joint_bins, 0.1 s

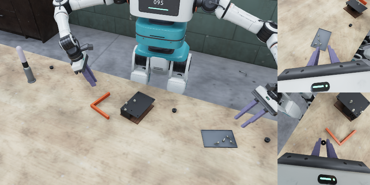R joints 70 65 -82 101 -81 76 -75, 416 -271 86, -10 32 -94, 96 29 -1, 22. L joints 26 73 -32 68 -63 71 -69, 472 475 84, 31 -55 -77, -74 -65 16, 36. Torso joints 360. Base. Camera 1271 244 918, -70 -22 -68, -29 96 -1

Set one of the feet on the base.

129 119 129 129 123 124 150 0 122 133 129 127 129 117 133 72 128 128 128 128
